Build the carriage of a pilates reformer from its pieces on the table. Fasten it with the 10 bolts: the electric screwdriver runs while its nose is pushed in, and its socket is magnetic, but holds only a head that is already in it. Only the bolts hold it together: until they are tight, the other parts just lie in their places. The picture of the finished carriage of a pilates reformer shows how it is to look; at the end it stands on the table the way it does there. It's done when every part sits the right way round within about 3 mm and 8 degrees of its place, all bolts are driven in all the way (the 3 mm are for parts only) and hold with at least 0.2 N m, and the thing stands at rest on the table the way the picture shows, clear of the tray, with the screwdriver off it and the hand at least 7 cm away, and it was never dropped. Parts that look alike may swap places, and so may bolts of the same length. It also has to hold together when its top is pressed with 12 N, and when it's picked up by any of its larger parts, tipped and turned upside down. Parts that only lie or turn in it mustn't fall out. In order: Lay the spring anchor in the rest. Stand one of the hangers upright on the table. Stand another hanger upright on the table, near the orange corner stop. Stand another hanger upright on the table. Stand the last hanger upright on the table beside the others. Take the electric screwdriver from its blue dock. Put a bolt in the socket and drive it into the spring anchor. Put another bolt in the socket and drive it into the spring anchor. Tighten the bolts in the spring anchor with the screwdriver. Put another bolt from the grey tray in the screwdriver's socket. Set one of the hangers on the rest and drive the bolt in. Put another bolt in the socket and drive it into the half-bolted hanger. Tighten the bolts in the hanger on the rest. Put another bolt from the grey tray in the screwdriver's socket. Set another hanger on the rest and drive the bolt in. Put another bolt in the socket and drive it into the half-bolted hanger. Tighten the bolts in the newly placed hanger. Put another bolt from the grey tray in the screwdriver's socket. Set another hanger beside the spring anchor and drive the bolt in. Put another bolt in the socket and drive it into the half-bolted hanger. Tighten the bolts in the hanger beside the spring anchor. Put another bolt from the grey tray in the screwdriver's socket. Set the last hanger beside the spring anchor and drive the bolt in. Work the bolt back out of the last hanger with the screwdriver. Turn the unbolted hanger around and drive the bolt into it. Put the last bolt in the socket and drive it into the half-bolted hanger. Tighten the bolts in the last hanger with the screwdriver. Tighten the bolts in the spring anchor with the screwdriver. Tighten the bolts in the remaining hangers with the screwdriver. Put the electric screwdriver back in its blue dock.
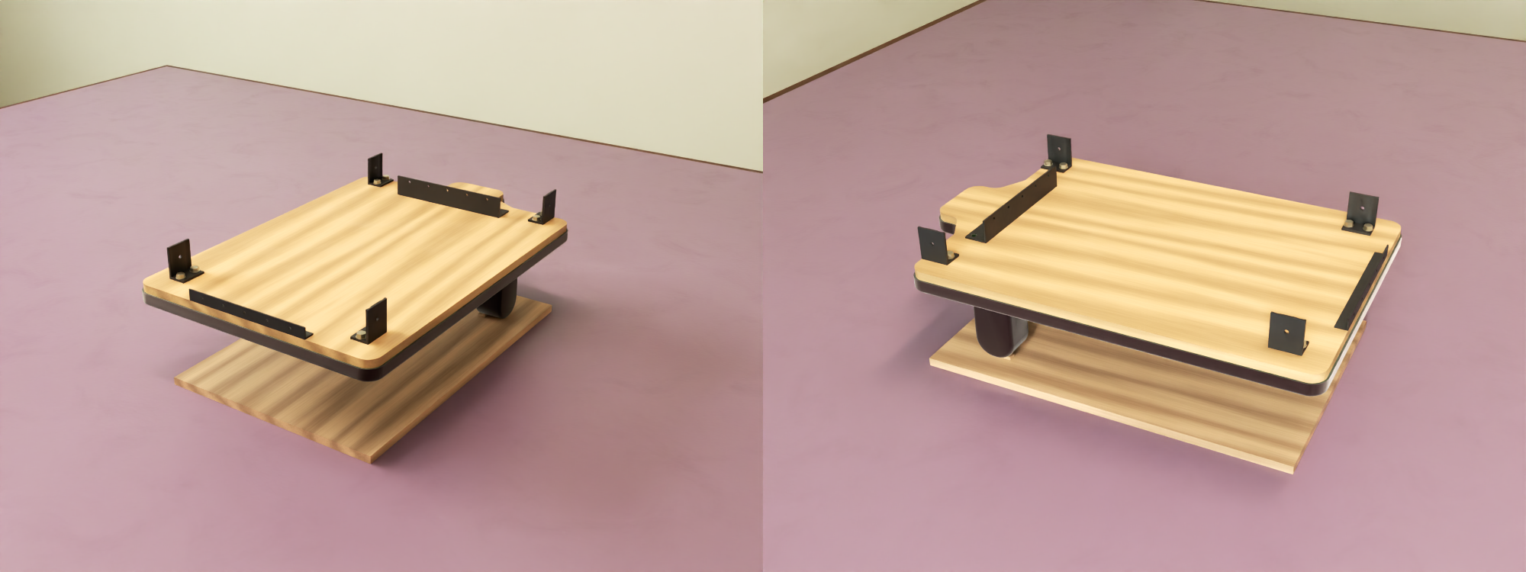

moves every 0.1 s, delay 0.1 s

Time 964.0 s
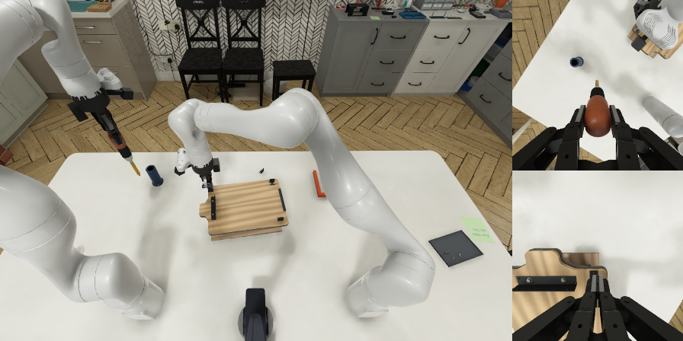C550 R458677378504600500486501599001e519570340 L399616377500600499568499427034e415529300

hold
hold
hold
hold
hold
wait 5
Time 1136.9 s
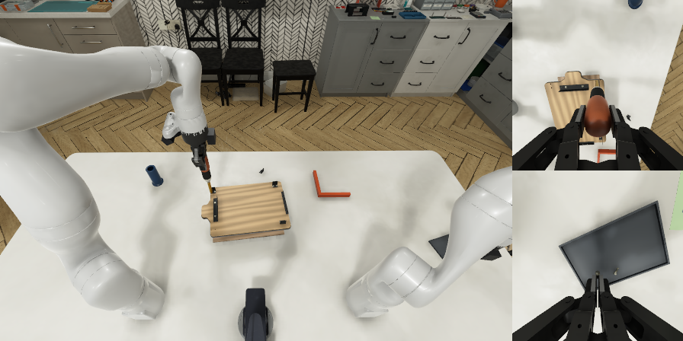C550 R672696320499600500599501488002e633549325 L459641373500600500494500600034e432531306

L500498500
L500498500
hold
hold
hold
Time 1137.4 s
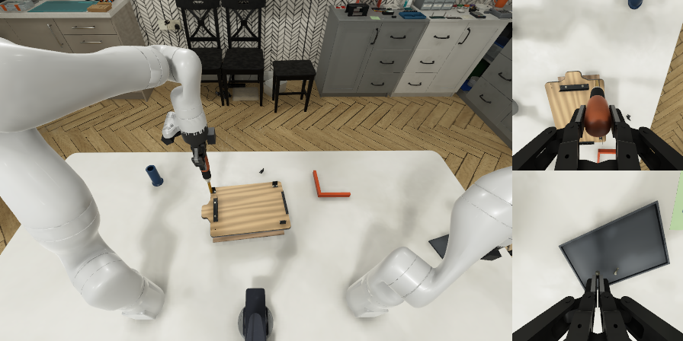C550 R672696320499600500599501488002e633549325 L459641373500600500494500600034e432531305

hold
hold
hold
hold
hold
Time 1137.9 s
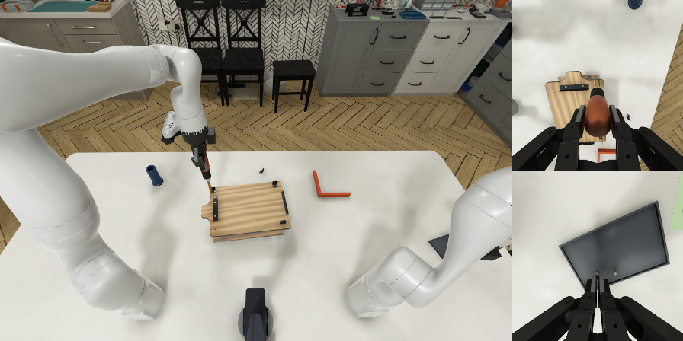C550 R672696320499600500599501488002e633549325 L459641373500600500494500600034e432531305

hold
hold
hold
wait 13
L500503500
L500507500
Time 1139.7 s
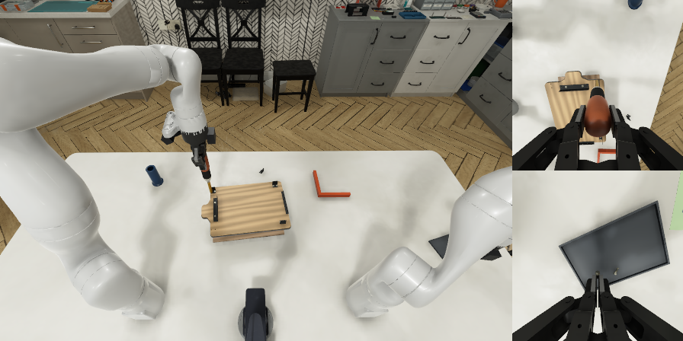C550 R672696320499600500599501488002e633549325 L459641373500600500494500600034e432531305

hold
hold
L499501499
L499499499
L499498499
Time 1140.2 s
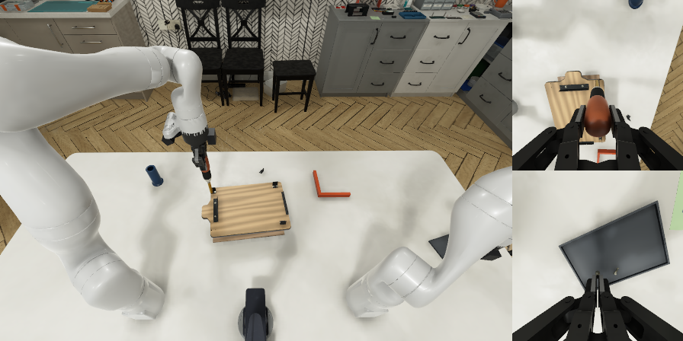C550 R672696320499600500599501488002e633549325 L459641373500600501494500600034e432531306

L500497500
hold
hold
hold
hold
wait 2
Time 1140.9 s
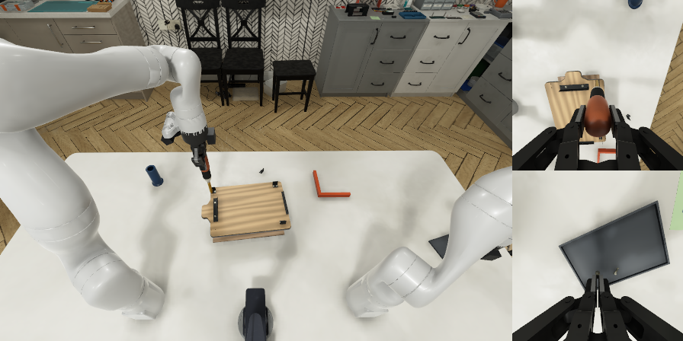C550 R672696320499600500599501488002e633549325 L459641373501600501494499600034e432531305

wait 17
L500502500
L500506500
L500508500
hold
L500503500
L500499500
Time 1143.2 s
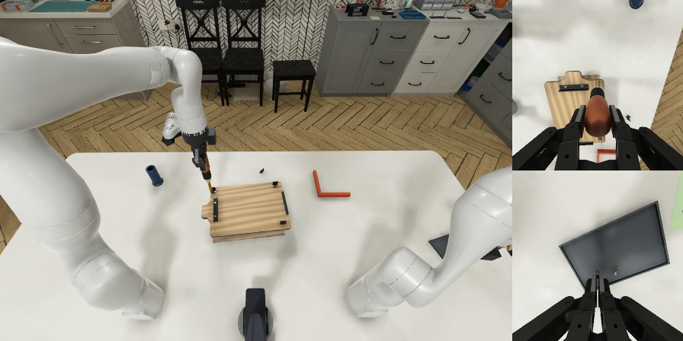C550 R672696320499600500599501488002e633549325 L460642373500600500493500600034e432531306

L500497500
hold
L500498500
hold
hold
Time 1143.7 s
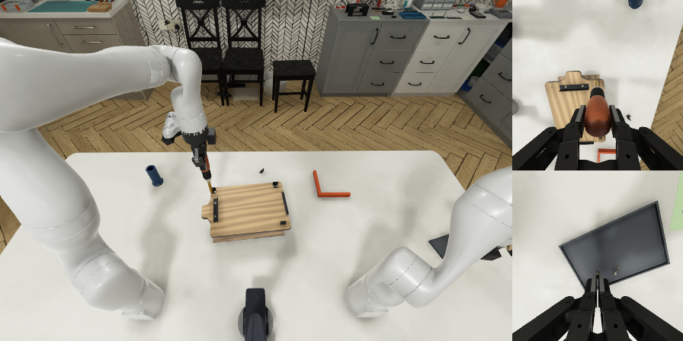C550 R672696320499600500599501488002e633549325 L460641373500600500494500600034e432531305

hold
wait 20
L500500500500499501500
L500500500500497500500
L500499500500495500500
L500499500500495500500
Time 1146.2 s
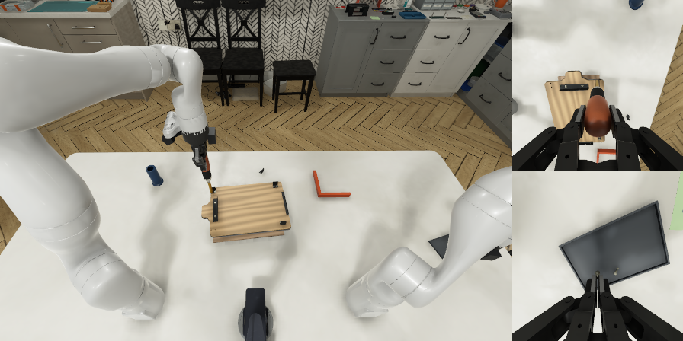C550 R672696320499600500599501488002e633549325 L460641373500600500492500600034e432531305

L500498499
L500497500500502500500
L500495500
L500494501500499500500
L500495500500497500500
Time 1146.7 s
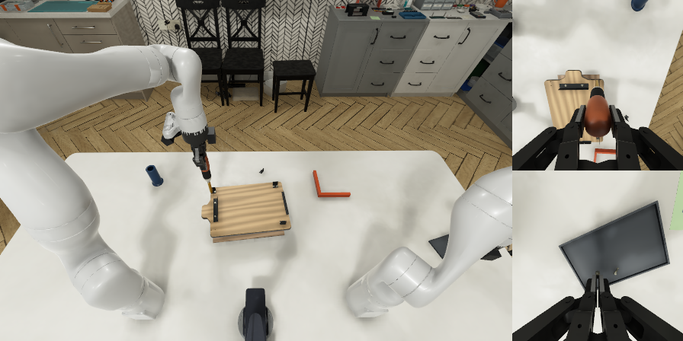C550 R672696320499600500599501488002e633549325 L460640373500600500490500599034e432531305

L500498500500498500500
hold
hold
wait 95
L502499500
L507499500
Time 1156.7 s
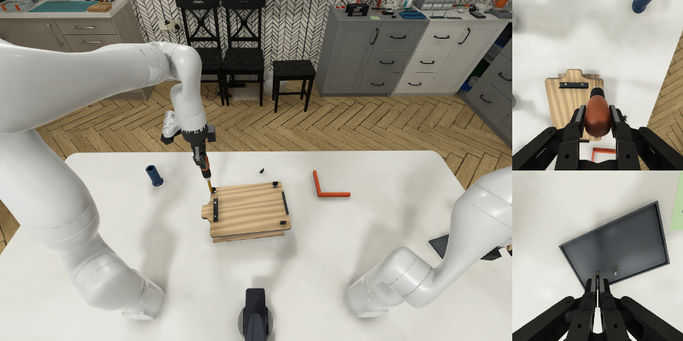C550 R672696320499600500599501488002e633549325 L460639373500600500487500599034e432531305

L509500500
L507501500
L503502501
L502502501
hold
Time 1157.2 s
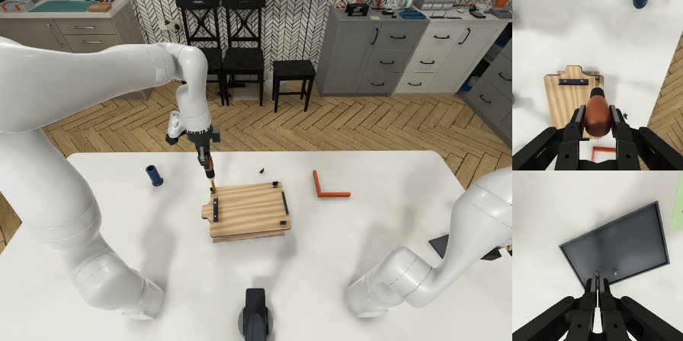C550 R672696320499600500599501488002e633549325 L463640373500600501487499599034e433531306

L500500500
hold
L499500500
L499500499
hold
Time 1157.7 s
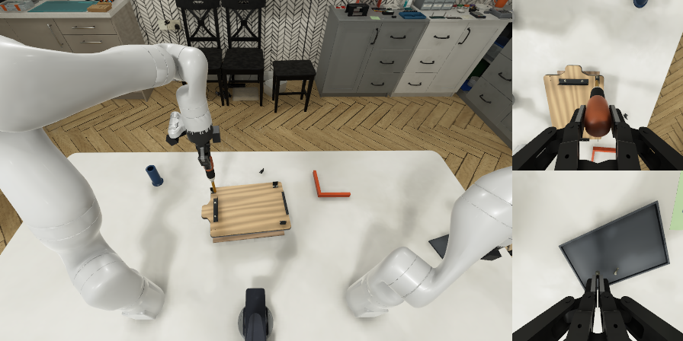C550 R672696320499600500599501488002e633549325 L463640373500600500487500599034e433531306

hold
L500501500
L500503500
L500506500
L500508500
hold
L500503499
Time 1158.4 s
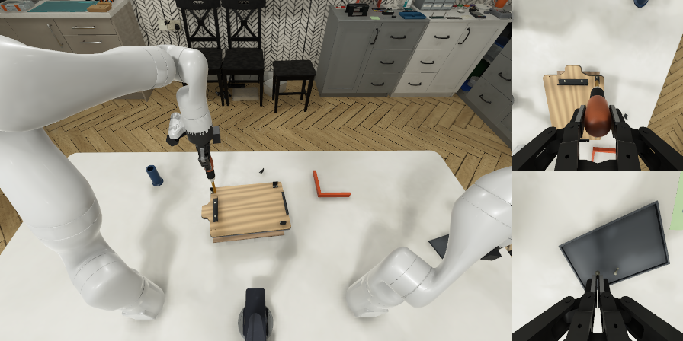C550 R672696320499600500599501488002e633549325 L463641373500600500487500599034e434532306

L500499500
L499499500
L499499500
L499498500
hold
